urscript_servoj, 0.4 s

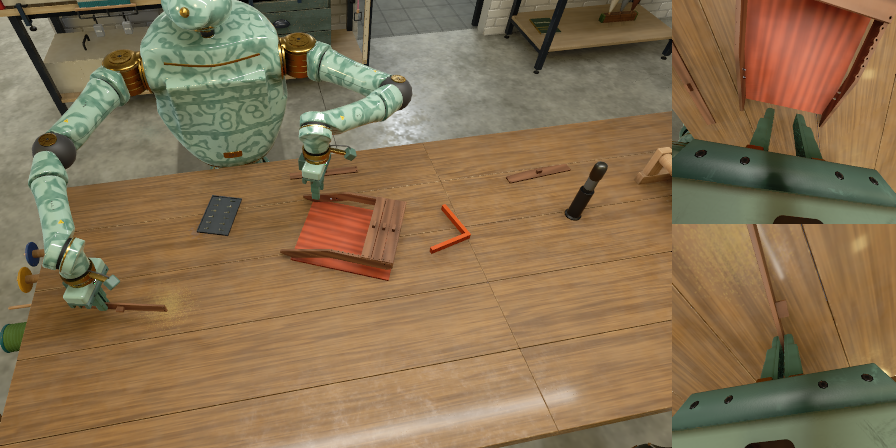R joints 98 34 -97 50 -115 95 -89, 655 -343 60, 1 1 -100, 97 -25 0, 4. L joints 97 52 -79 116 131 -121 -11, 469 228 161, 0 -1 -100, 90 -43 0, 28. Torso joints 229. Base. Camera 1341 106 1068, -63 12 -77, 19 98 0
servoj([1.7074, 0.5998, -1.6907, 0.8721, -2.0054, 1.6574, -1.5457]) # right
rq_move(246) # right
servoj([1.7010, 0.9099, -1.3744, 2.0175, 2.2920, -2.1049, -0.1942]) # left
rq_move(191) # left
set_torso([0.229])
set_base([0.000, 0.000, 0.0000])

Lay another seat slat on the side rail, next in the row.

servoj([1.7680, 0.7496, -1.6064, 1.0886, -1.8386, 1.7049, -1.9445]) # right
rq_move(255) # right
servoj([1.6853, 0.8729, -1.3328, 2.0255, 2.3105, -2.1071, -0.3261]) # left
set_base([0.000, 0.000, -0.0001])
